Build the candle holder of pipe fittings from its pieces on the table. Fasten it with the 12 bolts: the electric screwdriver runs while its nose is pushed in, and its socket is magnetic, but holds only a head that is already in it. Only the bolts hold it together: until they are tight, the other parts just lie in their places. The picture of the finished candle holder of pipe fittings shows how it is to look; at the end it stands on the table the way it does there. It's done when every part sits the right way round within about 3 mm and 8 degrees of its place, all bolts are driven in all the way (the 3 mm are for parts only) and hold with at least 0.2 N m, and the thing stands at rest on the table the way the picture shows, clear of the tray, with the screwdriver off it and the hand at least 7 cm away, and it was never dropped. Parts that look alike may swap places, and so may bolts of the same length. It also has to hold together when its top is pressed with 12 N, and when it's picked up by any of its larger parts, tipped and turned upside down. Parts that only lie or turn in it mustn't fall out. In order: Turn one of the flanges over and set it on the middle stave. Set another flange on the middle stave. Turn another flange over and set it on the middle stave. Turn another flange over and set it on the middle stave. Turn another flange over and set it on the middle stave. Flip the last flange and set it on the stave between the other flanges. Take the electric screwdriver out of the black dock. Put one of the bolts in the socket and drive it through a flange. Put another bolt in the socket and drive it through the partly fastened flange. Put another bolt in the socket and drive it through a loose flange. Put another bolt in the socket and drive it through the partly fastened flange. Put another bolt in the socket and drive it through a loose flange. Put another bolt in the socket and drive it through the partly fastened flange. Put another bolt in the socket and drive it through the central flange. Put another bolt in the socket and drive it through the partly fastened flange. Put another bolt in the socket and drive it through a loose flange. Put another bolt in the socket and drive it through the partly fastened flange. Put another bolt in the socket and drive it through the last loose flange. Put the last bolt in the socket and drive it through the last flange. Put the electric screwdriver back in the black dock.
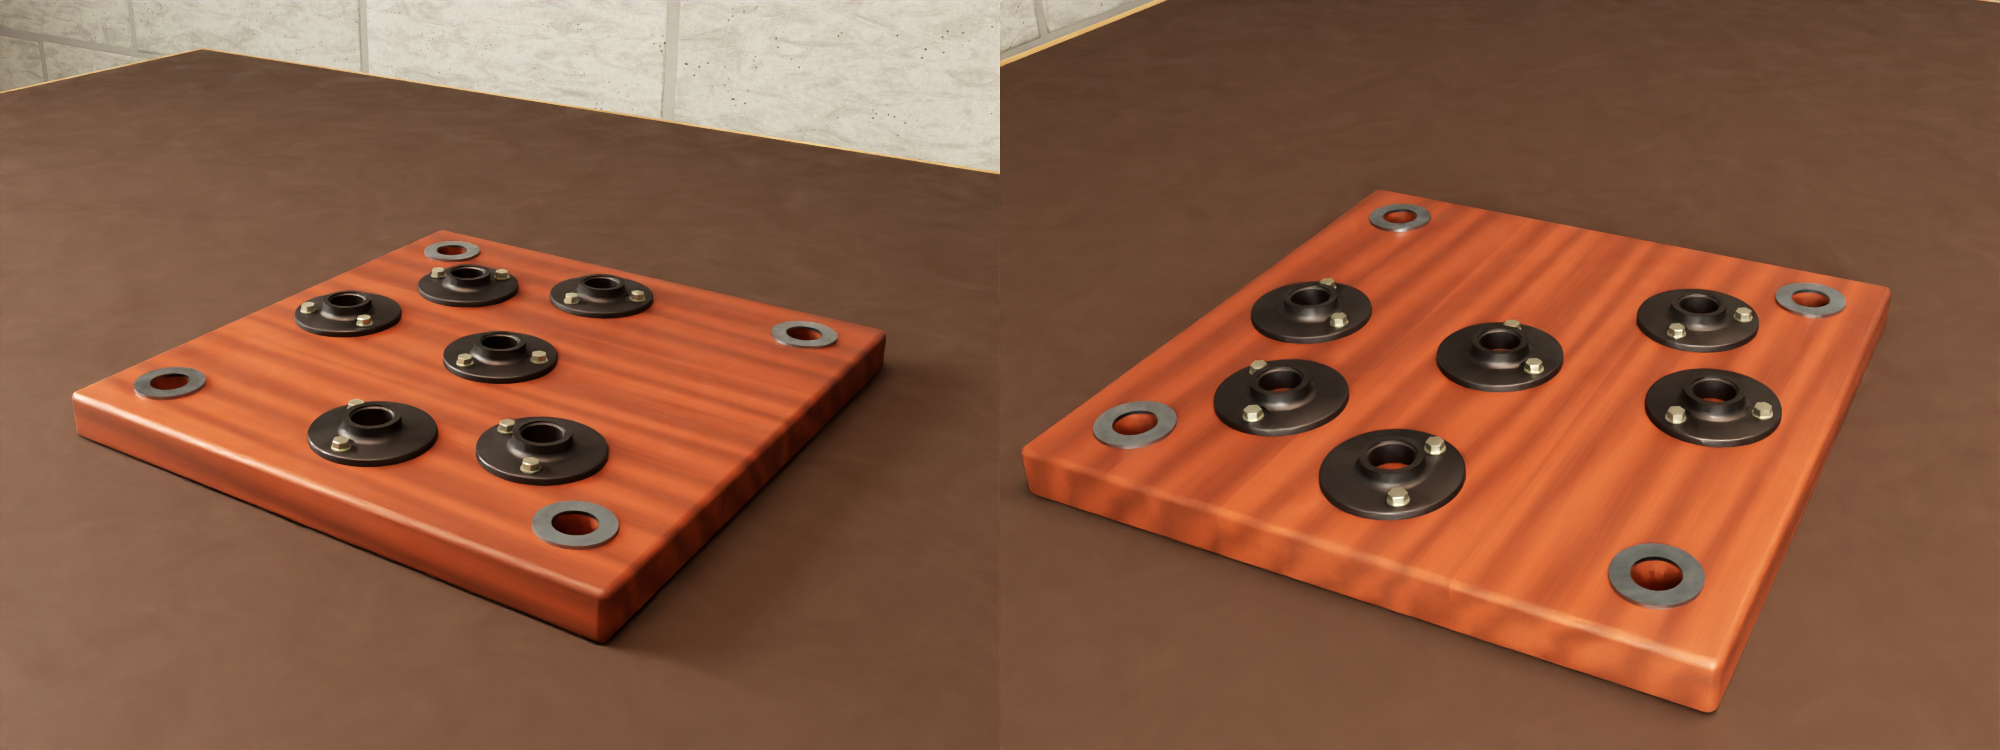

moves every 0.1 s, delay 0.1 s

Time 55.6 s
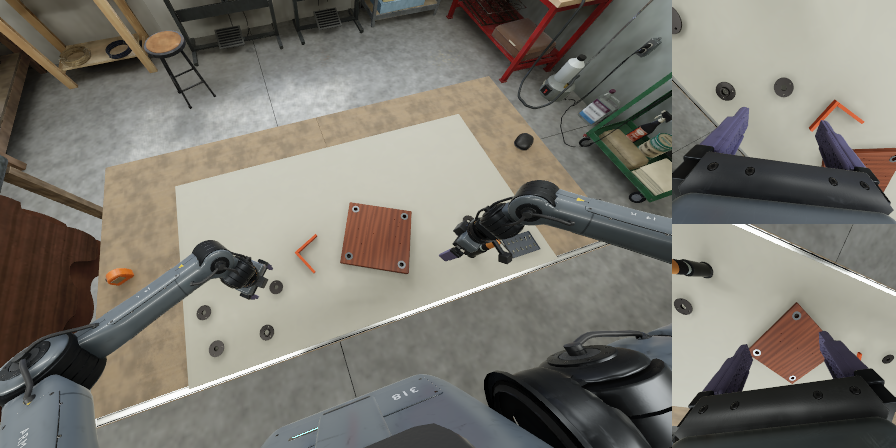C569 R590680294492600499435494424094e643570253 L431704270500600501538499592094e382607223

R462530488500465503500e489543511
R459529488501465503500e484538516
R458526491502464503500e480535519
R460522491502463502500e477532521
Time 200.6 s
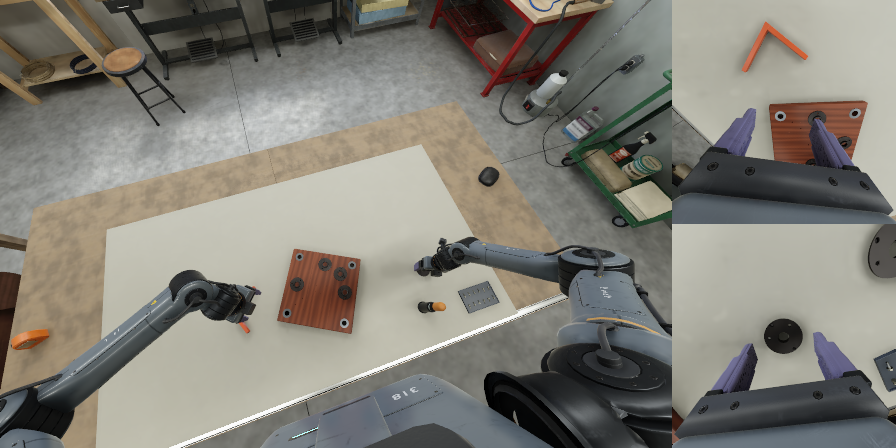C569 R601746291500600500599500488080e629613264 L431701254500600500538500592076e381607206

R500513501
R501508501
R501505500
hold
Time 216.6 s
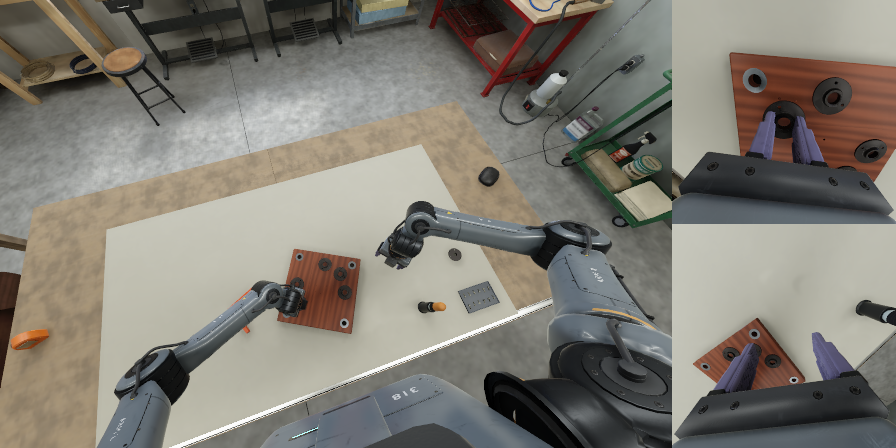C569 R550700292499600500584501446076e620610277 L465740257500600500527500596027e411634215

hold
hold
hold
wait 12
L500502500
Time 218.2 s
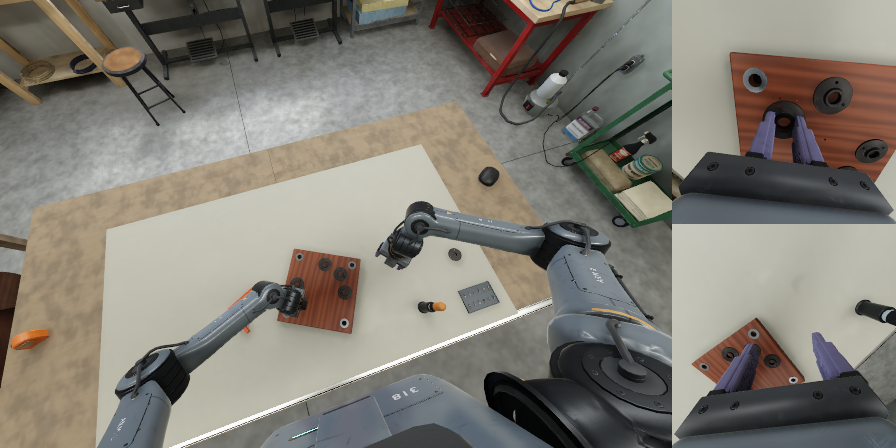C569 R550700291499600500584501446076e620610277 L465740256500600500527500596027e411634215

L499504500
L499507499501500500500
L499509499
L499510499
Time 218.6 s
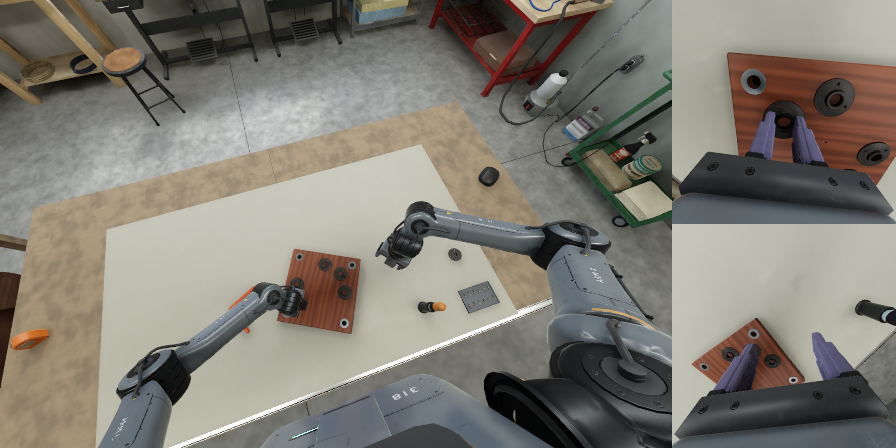C569 R550700291499600500584501446076e620610277 L465742256500600501527499596027e411635215

L500508501
L500507501
L500506500500501501500
L500504500
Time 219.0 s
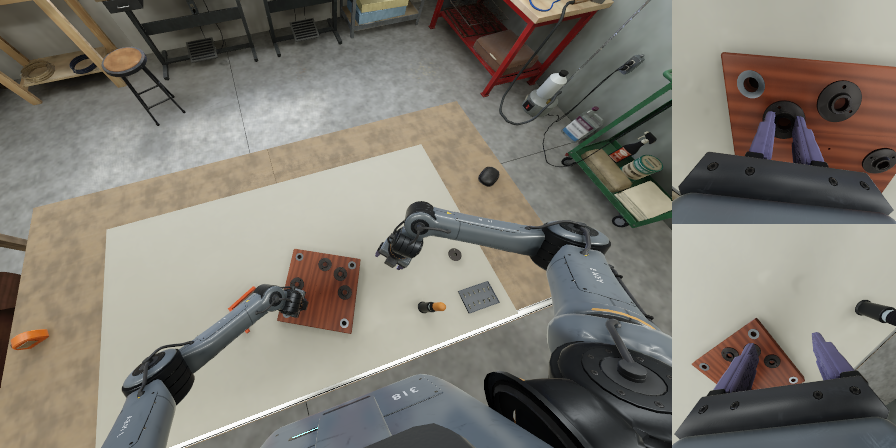C569 R550700291499600500584501446076e620610277 L465746256499600501527499596027e413636215

L500503501
hold
L501500499
L501500498
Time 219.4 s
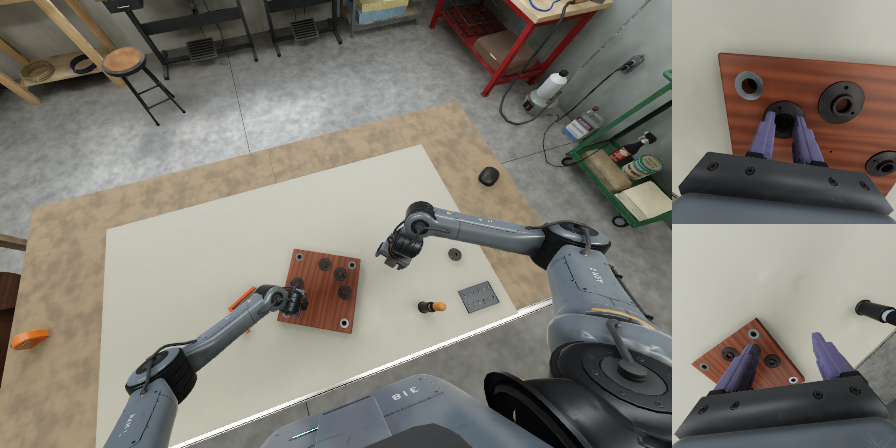C569 R550700291499600500584501446076e620610277 L465747256499600501528499596027e414636216

L499500498
hold
L498501499
L499501500500500500500
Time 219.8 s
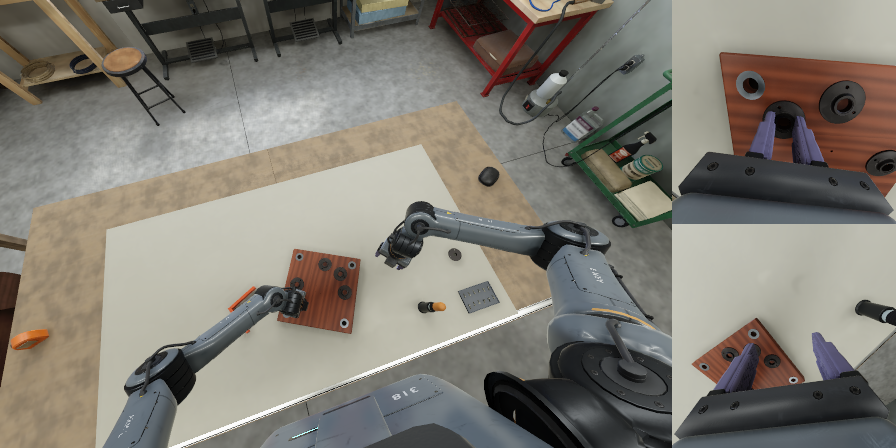C569 R550700291499600500584501446076e620610277 L465747256499600501528499596027e413636215

L500501501
hold
L501501499
R500500500 L500501498
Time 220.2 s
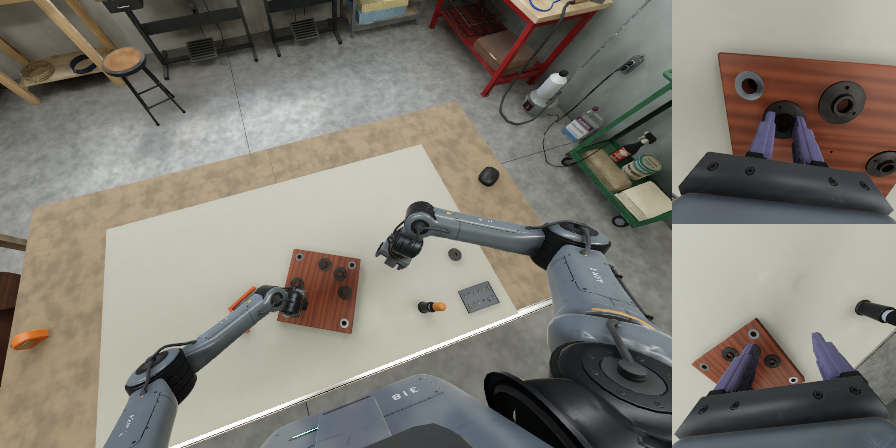C569 R550700291499600500584501446076e620610277 L465747256499600501528499596027e414636216

L499500498
L499501498
L498501499
hold
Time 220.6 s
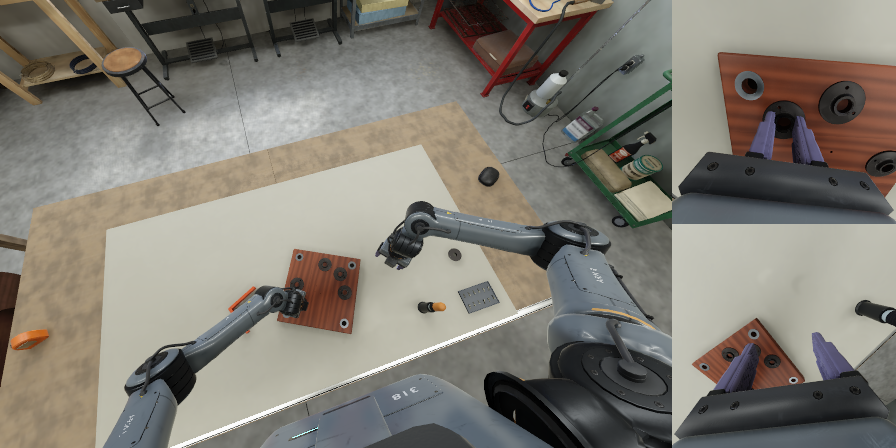C569 R550700291499600500584501446076e620610277 L465747256499600501528499596027e413636215

L499502498
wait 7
L499501498
L499500499500500500517
hold
hold
hold
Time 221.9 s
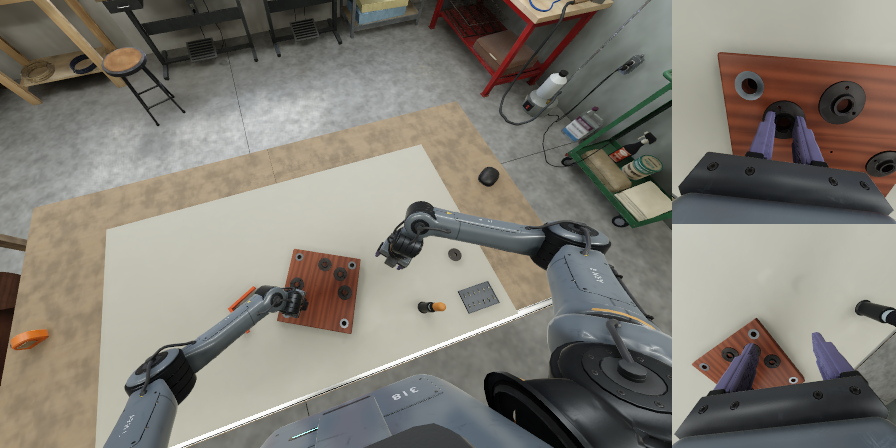C569 R550700291499600500584501446076e620610277 L465747256499600501528499596028e414636215

hold
hold
hold
L500498500
L500496500
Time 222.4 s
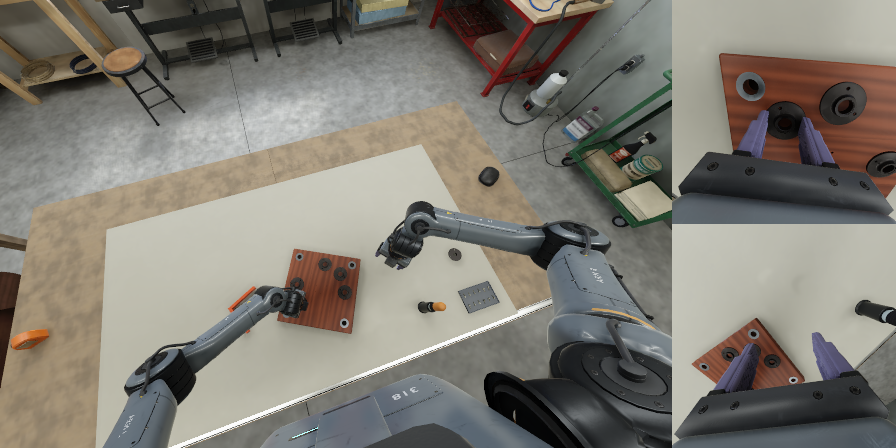C569 R550700291499600500584501446076e620610277 L465747256499600501528499596044e413636215

L500491500
L500486500
L499482501
L499481501
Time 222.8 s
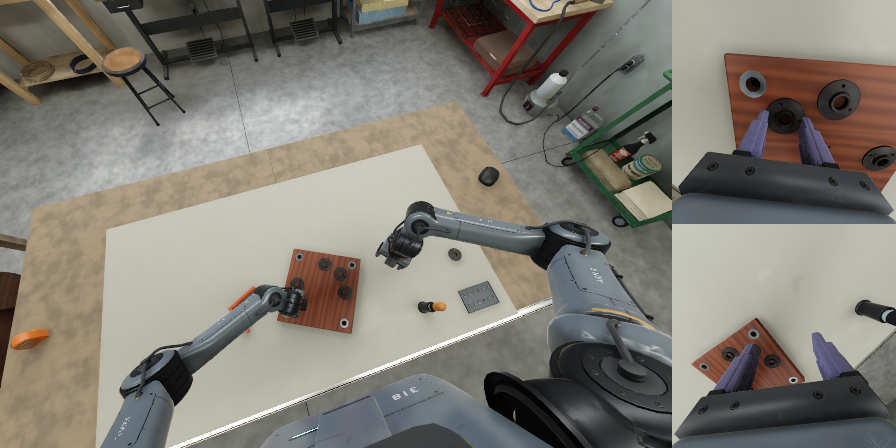C569 R550700291499600500584501446076e620610277 L465744256499600501528499596044e412635215

L500485500
L500490499
L500495500
hold
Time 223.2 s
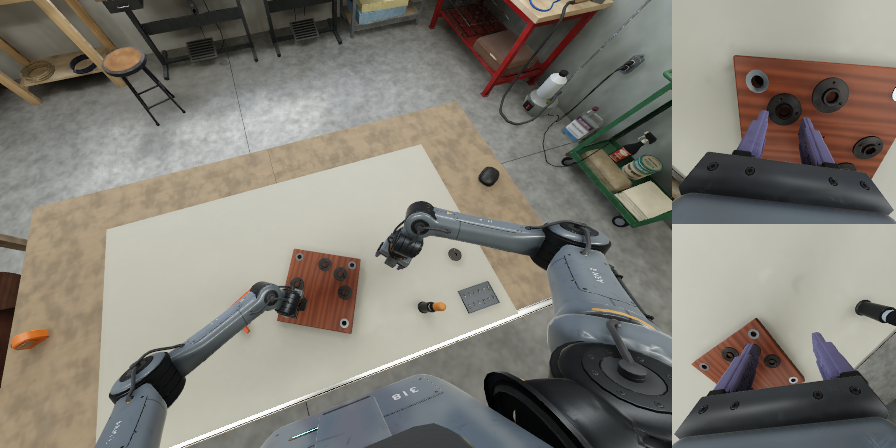C569 R550700291499600500584501446076e620610277 L465737256499600501528499596044e409634214

L501500500
hold
hold
hold
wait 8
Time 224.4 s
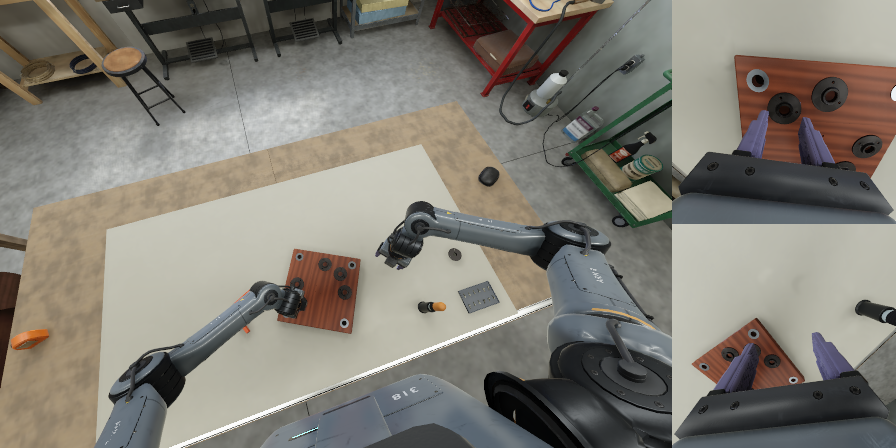C569 R550700291499600500584501446076e620610277 L465736256499600501528499596044e409634214

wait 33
R501501500500500500504
R505502501
R513505502
R523511504
R531515506
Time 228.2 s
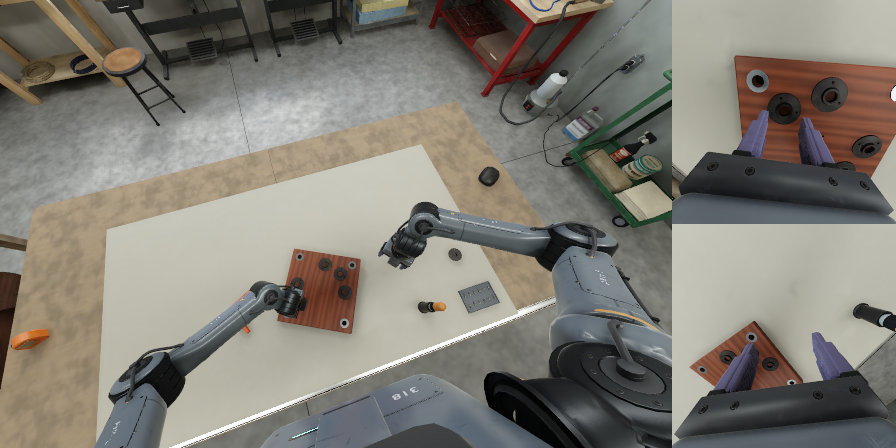C569 R554702292499600500584500446077e622609276 L465736256499600501528499596044e409634214

R538517507
R543518508
R546518508
R547518508
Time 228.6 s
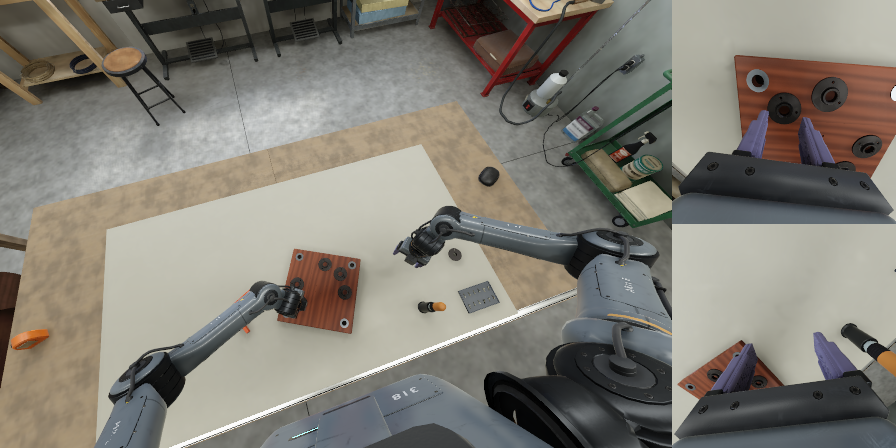C569 R572710295499600500584500446080e630604270 L465736256499600501528499596044e409634214

R546518509
R544519508
R543520508
R544520508
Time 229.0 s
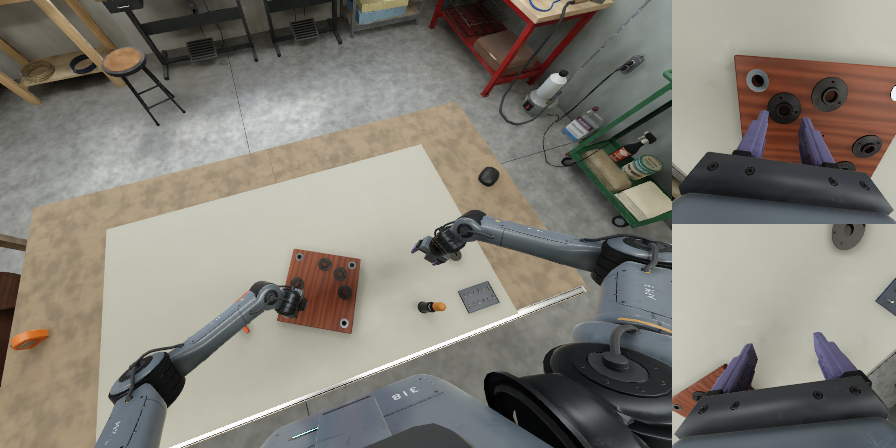C569 R590717298499600500584500446080e637599265 L465736256499600501528499596044e409634214

R544519509e503496498
R545518509
R545517510
R544518508
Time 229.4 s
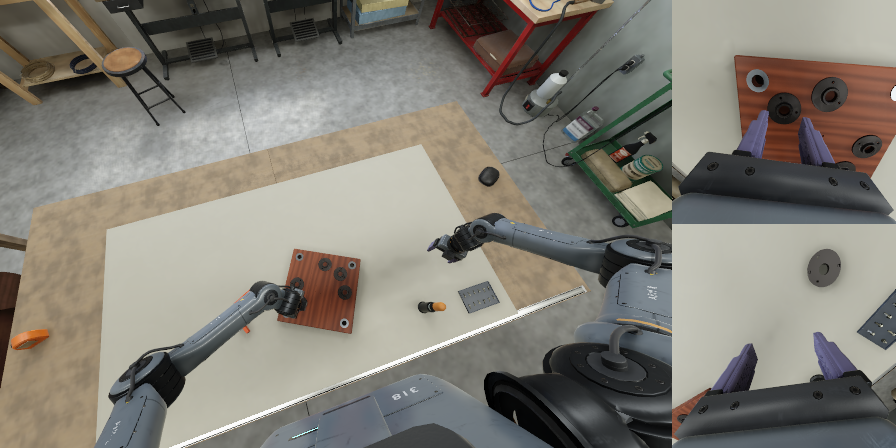C569 R612727303499600500584500446080e638598264 L465736256499600501528499596044e409634214

R544519509
R543519509
R538517507
R530514505
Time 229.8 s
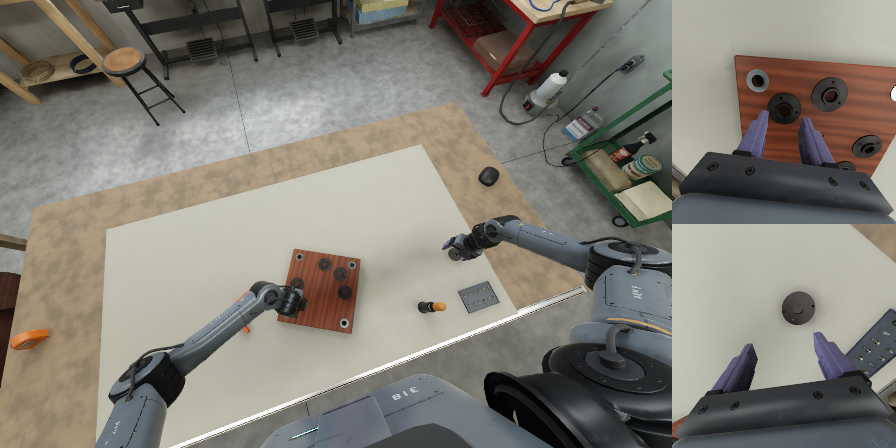C569 R631736306499600500584501446080e635603264 L465736256499600501528499596044e409634214

R520510504
R512505503501500499500
R505502502
hold
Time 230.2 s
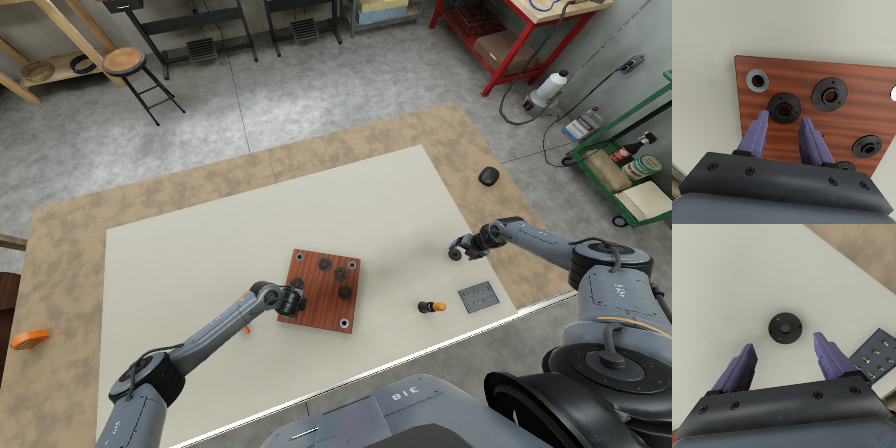C569 R639739308499600500584501446080e632608265 L465736256499600501528499596044e409634214

hold
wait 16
R500503500
R501508500
R500514500
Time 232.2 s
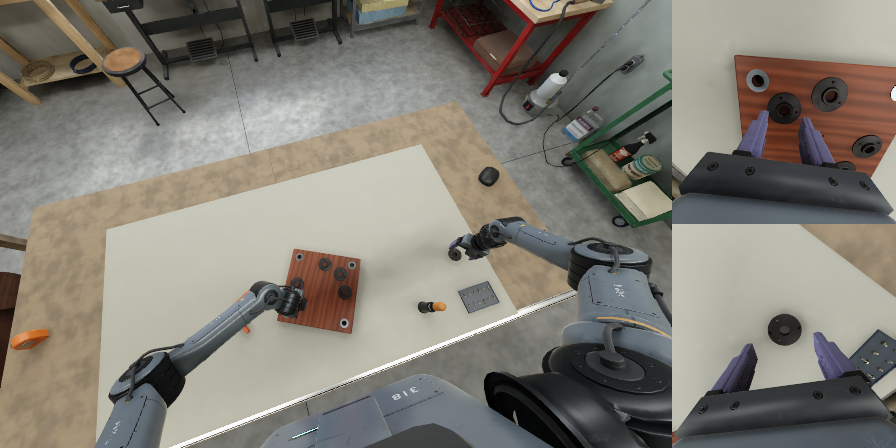C569 R640740308500600500584500446080e631608265 L465736256499600501528499596044e409634214

R500519500
R501521500
R502521500
R501517501
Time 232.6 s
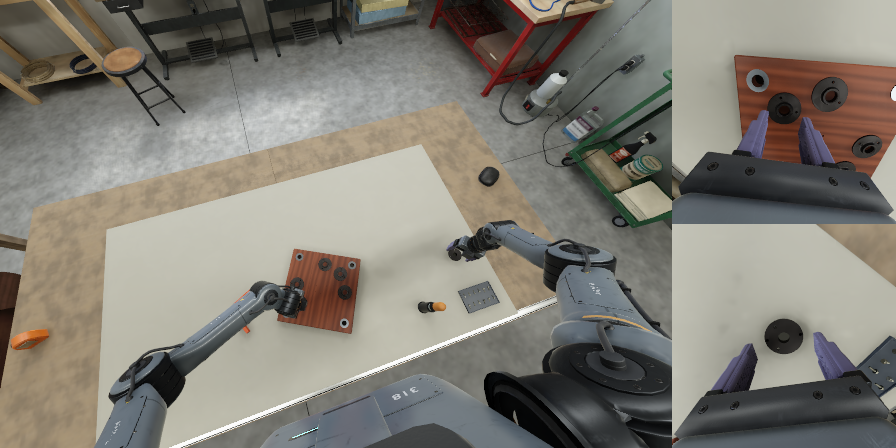C569 R640748308500600500584500446080e624616267 L465736256499600501528499596044e409634214

R500512500
R500507500
R501504500
R500502501
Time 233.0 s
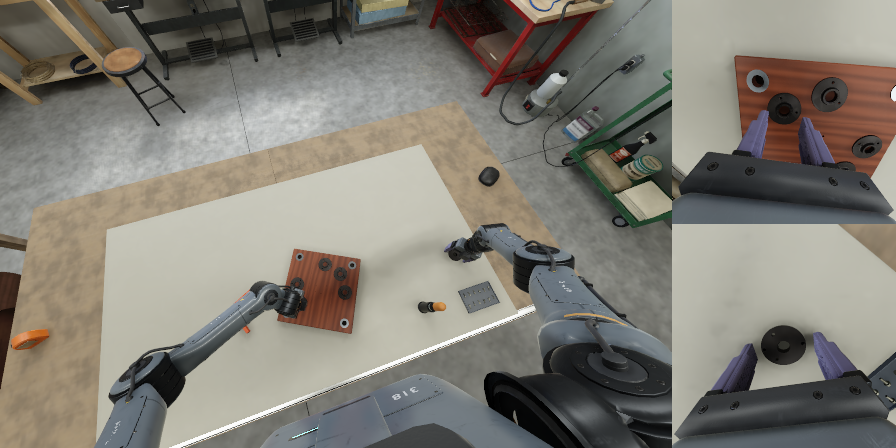C569 R640753308500600500584500446080e615623268 L465736256499600501528499596044e409634214

hold
hold
R500500500500500500496
hold
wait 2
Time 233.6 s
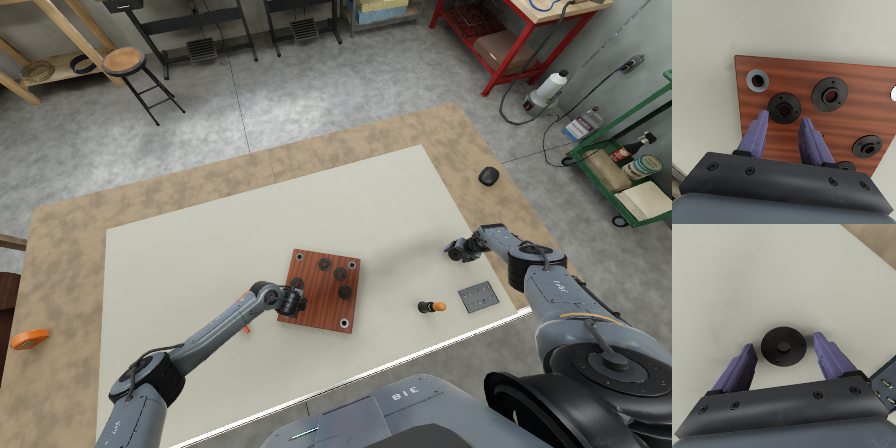C569 R640754308500600500584500446080e613624269 L465736256499600501528499596044e409634214

hold
R500500500500500500496
hold
R500500500500500500496
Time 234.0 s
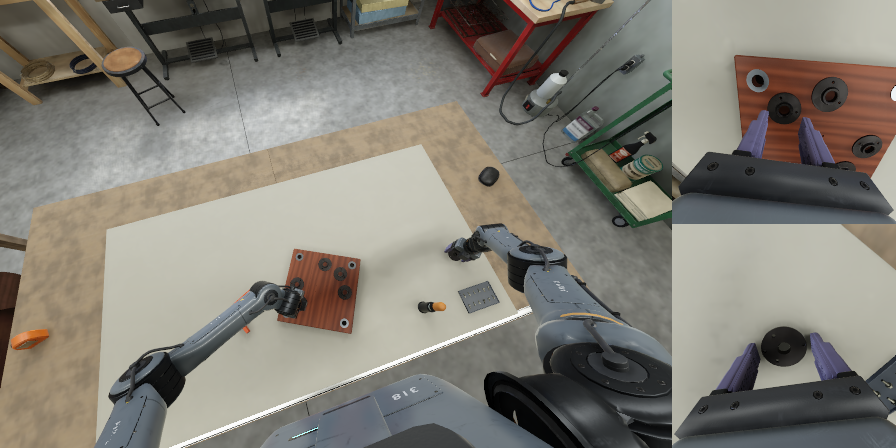C569 R640754308500600500584500446072e613624269 L465736256499600501528499596044e409634214

hold
R500500500500500500496
hold
R500500500500500500496
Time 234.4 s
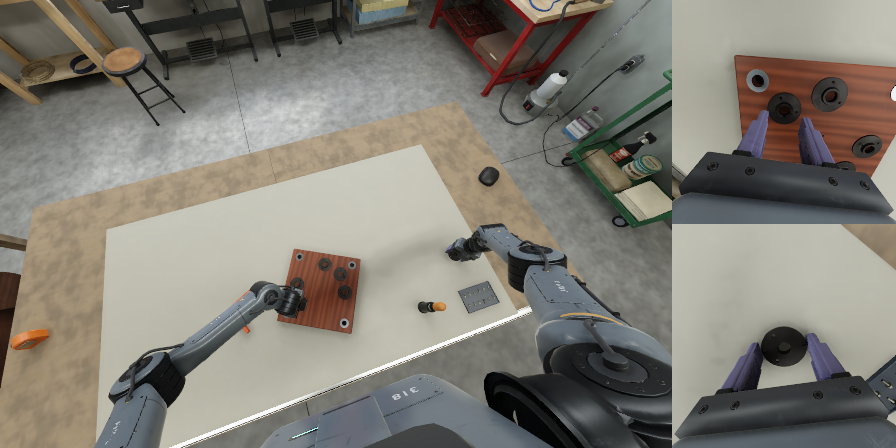C569 R640754308500600500584500446064e613624269 L465736256499600501528499596044e409634214

hold
R500500500500500500496
hold
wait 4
R500498499500500500505
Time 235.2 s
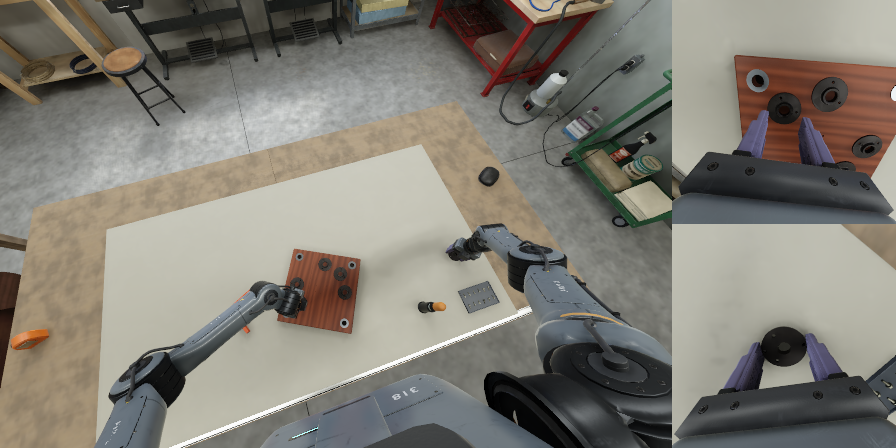C569 R640754308500600500584500446060e613624269 L465736256499600501528499596044e409634214

R501495499
R502488500
R501480500
R501475500
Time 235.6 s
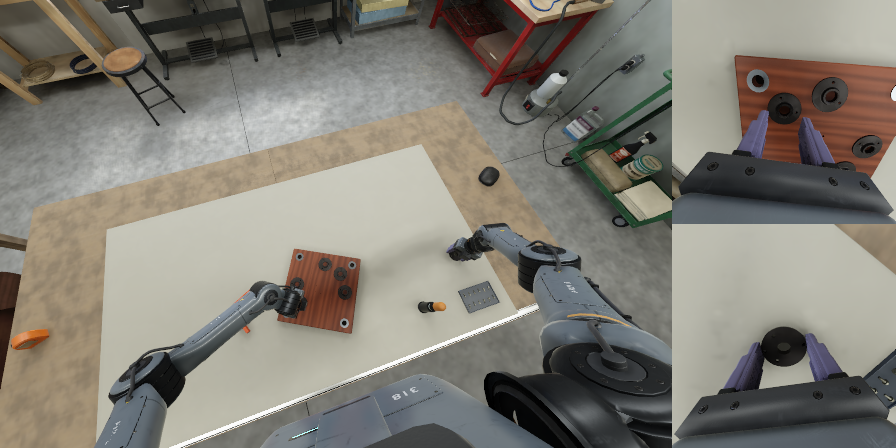C569 R640752308500600500584500446060e619620268 L465736256499600501528499596044e409634214

R501474500
R500480500
R499487500
R499494500
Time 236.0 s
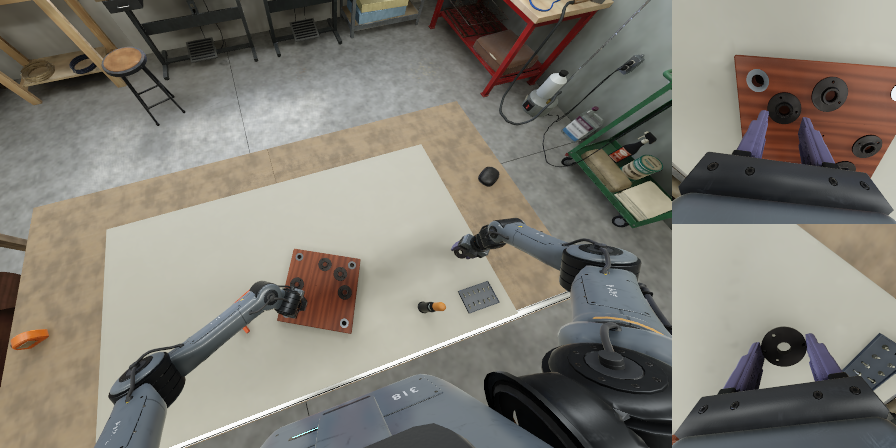C569 R641741308500600501584500446060e630609265 L465736256499600501528499596044e409634214

R500498500
hold
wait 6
L500500500500500500496
R496499499499500501500 L500498501501501498500
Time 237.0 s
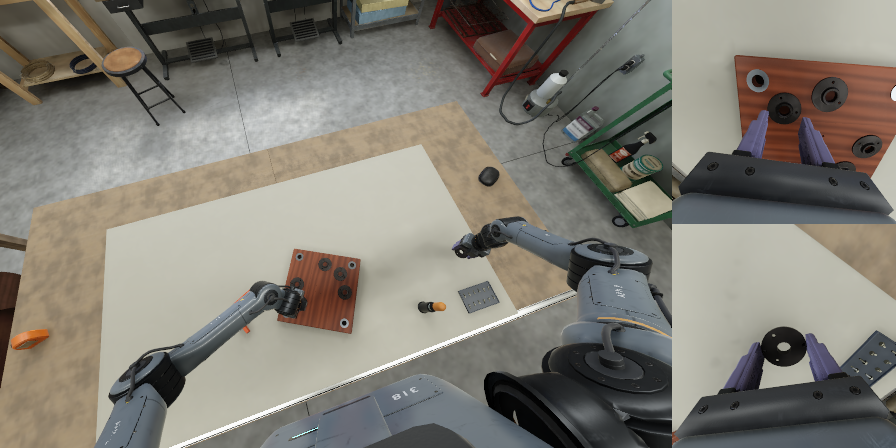C569 R640739308500600500584500446060e632608265 L465736256499600501528499596044e409634214

R490497498499501502500 L501496503501502495500
R480495497498502505500 L500493505503503491500
R470492495497503508500 L501489507505505485497
R458490494496504511500 L501484509508507480500
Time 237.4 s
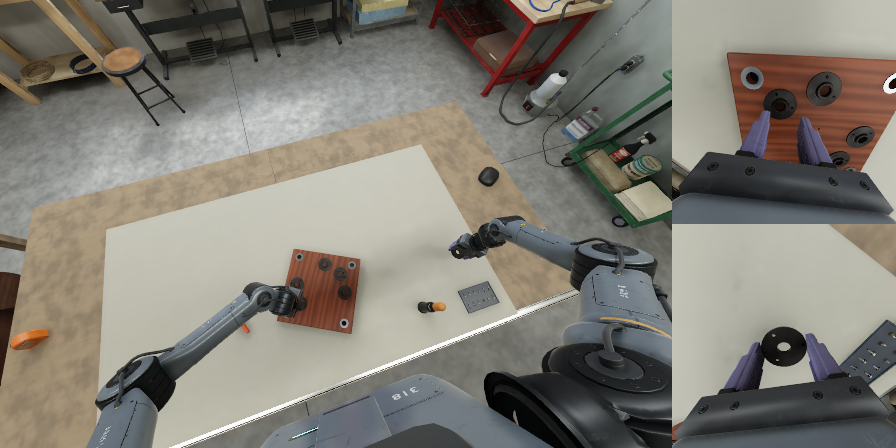C569 R634738307494600498583504444060e632607265 L465734258510599504531493595037e405632213

R449488493495505513500 L502480513510508476500
R447486493495505514500 L502477515512509473500
R449486492494505514500 L501475517514509473500
R449486491494505514500 L500474516514509473500
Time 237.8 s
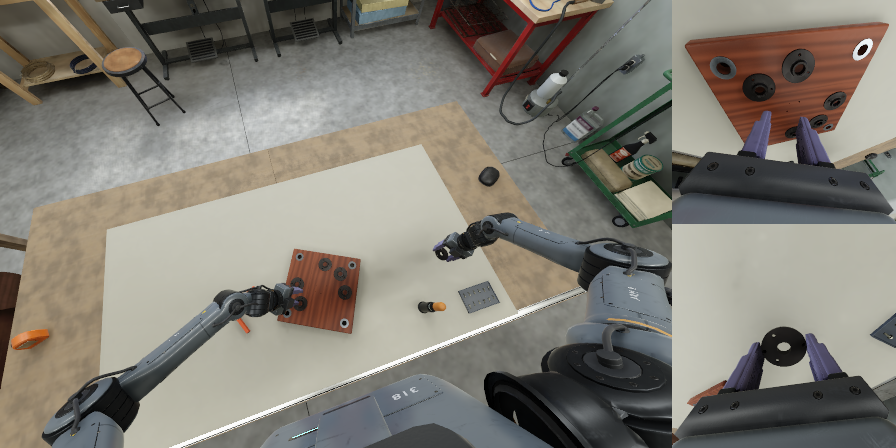C569 R612732304475597492577515438060e634605264 L466725264546588516535466587037e394625205

R447486491494505514500 L499473516515508473500
R448485492493505514500 L498473515516507474500
R448486494493505514500 L498473513516506474500
R448485494493505513500 L497473513517505474500
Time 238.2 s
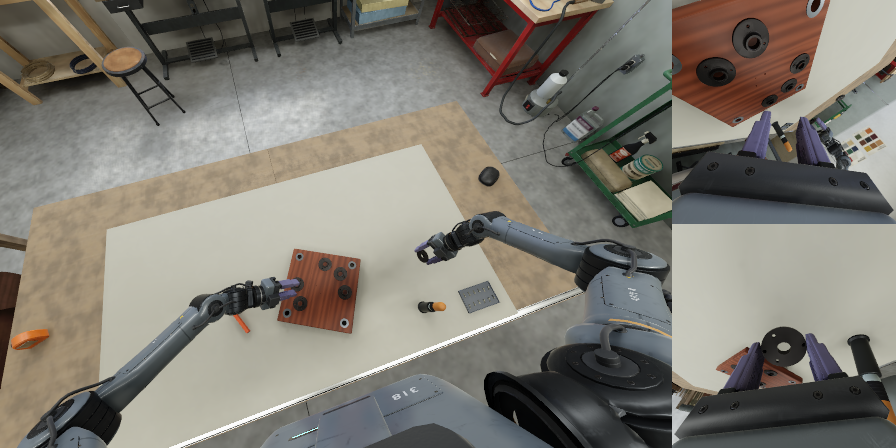C569 R589726300455588486567524430060e634606264 L466713270577558525525435572037e390622200

R449484492492504513500 L497472513517504475500
R449484492492504514500 L499473513516503476500
R448485494492504514500 L502475514516502478500
R448486494492504513500 L508481512513501483500
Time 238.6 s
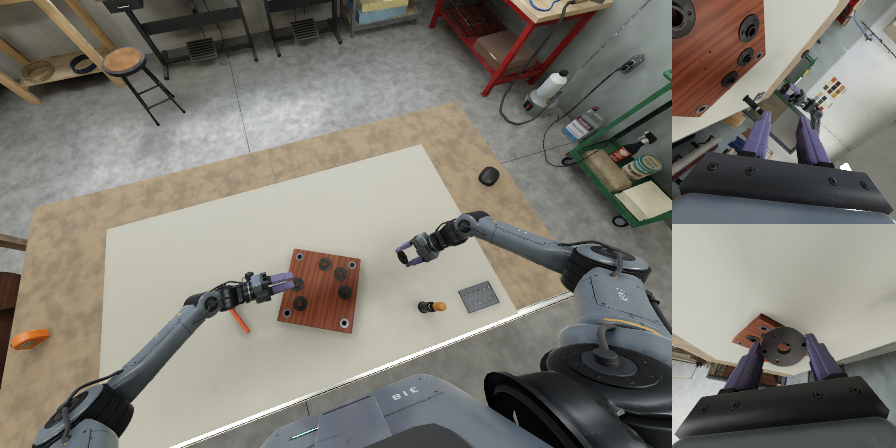C569 R566719297437575480557528423060e631610264 L465701276594519530501415552037e393624202

R447485494492504513500 L514487511508500488500
R447485492492504513500 L519493510505500492500
R449484493492503512500 L520497508
R450483493491503513500 L517499506
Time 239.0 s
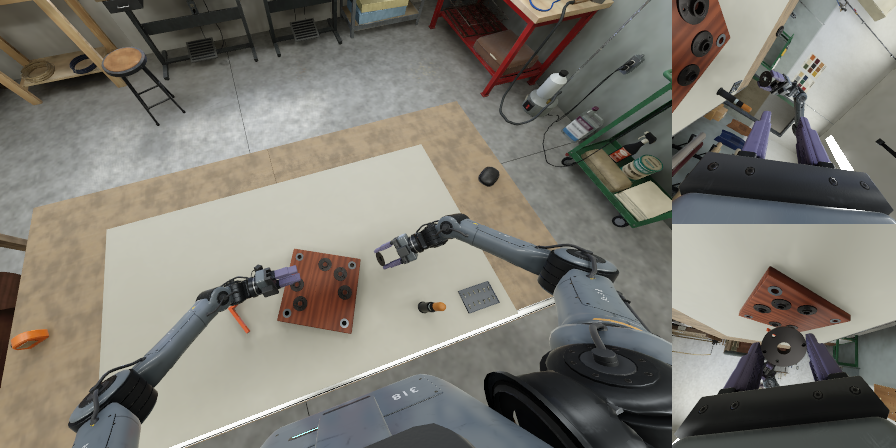C569 R545713295424560477548528417060e625617264 L470696280595501530487410542037e399629207

R450482494491503513500 L512500504
R451484493491502513500 L507500502
R451485493491502512500
R450484493491502512500
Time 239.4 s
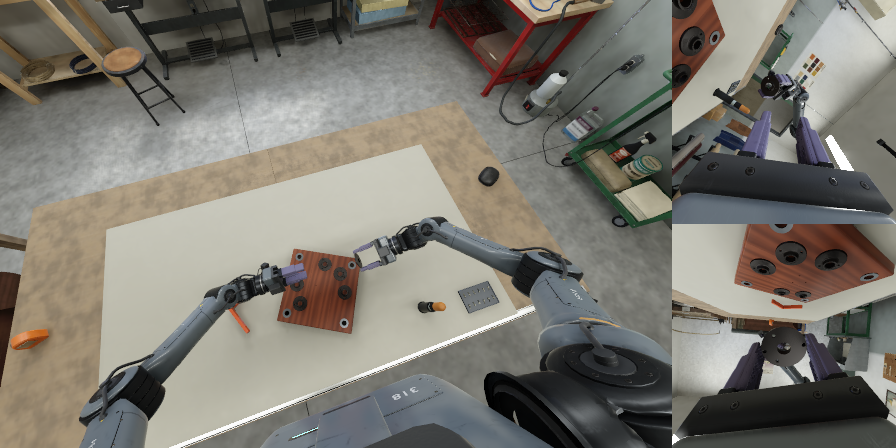C569 R520705291412538472539524411060e616624265 L476696282595500530487410542037e402631208

R451484492491502513500
R454486492492501513500
R457489492493501512500
R463492492494501512500
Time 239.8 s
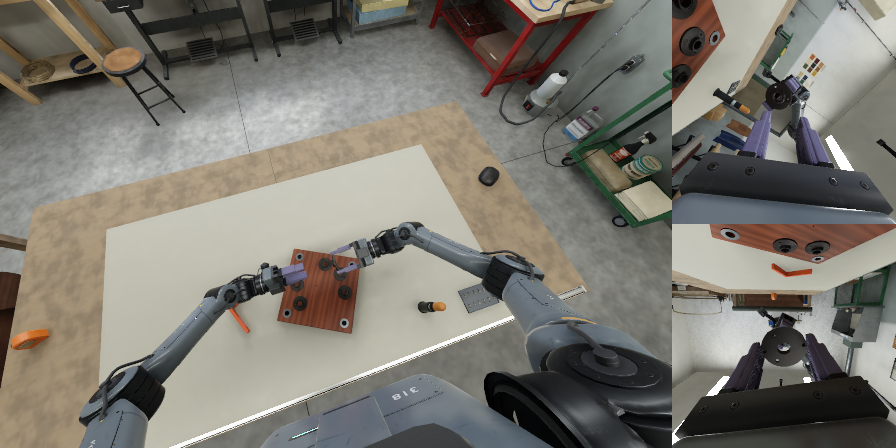C569 R501699288406519470533520408060e604632265 L476696282595500530487410542037e402631208

R470495492495500510500
R479497494497500508500
R487497496499500505500 L500500500
R494499497499500502500
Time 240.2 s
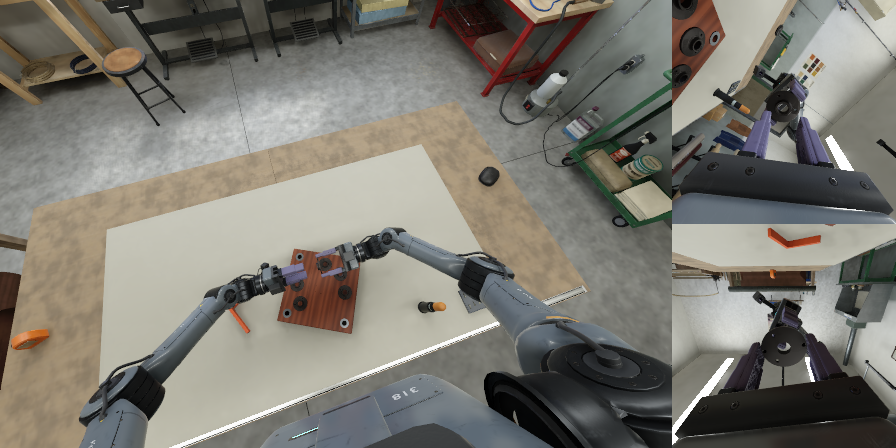C569 R487696285405501470530518406060e592637265 L476696282595500530487410542037e402631208

hold
R500500500
hold
R500500500
hold
R500500500500500501500
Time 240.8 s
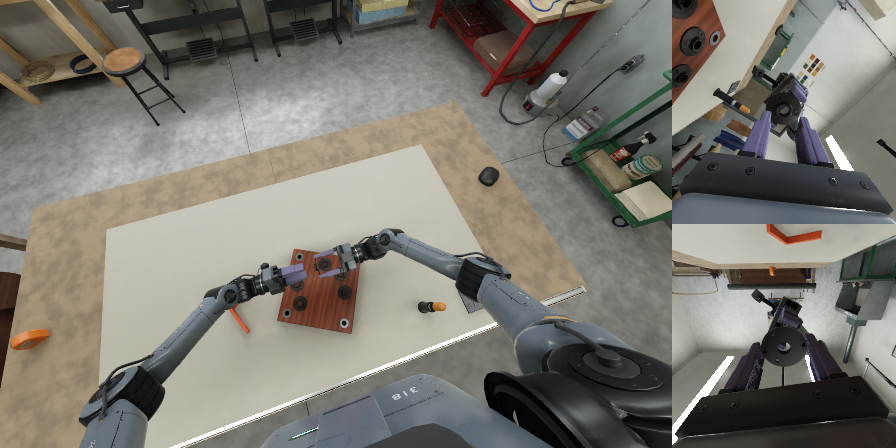C569 R486696284405500470530517406060e590637265 L476696282595500530487410542037e402631208

hold
hold
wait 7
L503501501
L506501502500500499500
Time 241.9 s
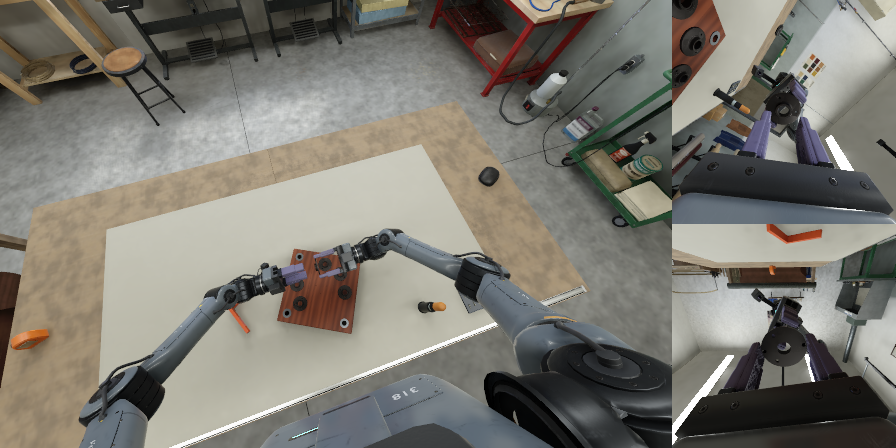C569 R486696284405499470529518406060e590637265 L476696282595500530487410542037e402631208

L510500503
L513500504501500499500
L514500505501499499500
L514501504500499499500
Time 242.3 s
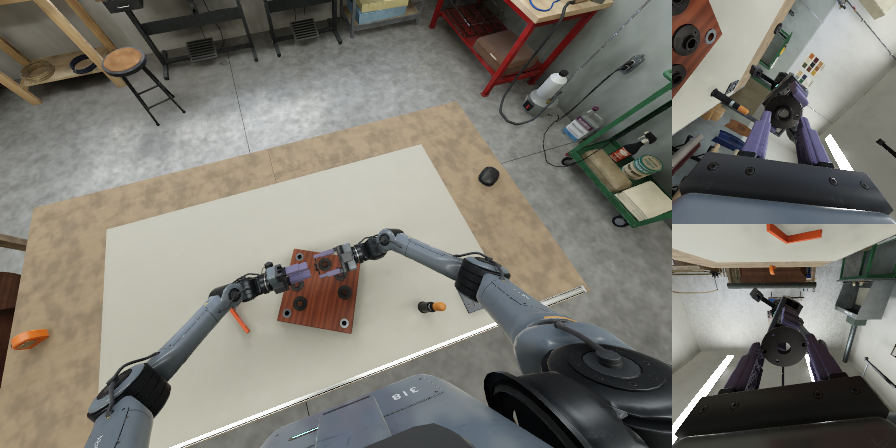C569 R486696284405499470529518406060e590637265 L480696283595499530486410541037e404632210

L511500503
L507500503
L504500502
L503500501
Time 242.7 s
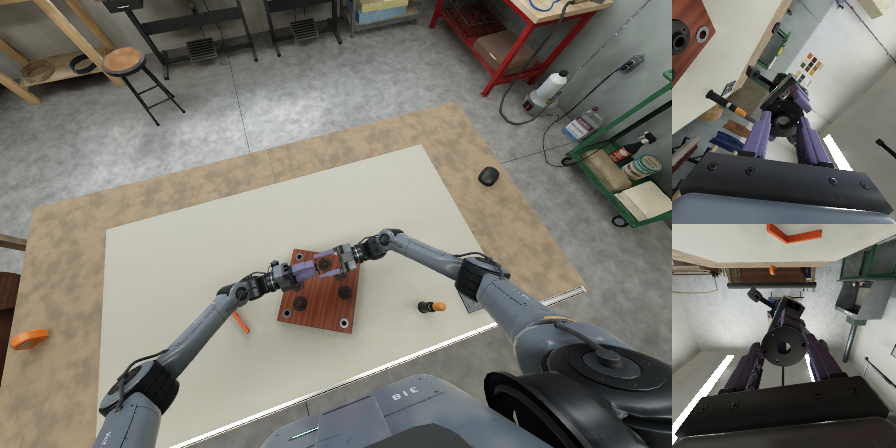C569 R486696284405500470529518406060e590637265 L485696285595498531485410541037e407634211

hold
hold
L500500500500500500496
hold
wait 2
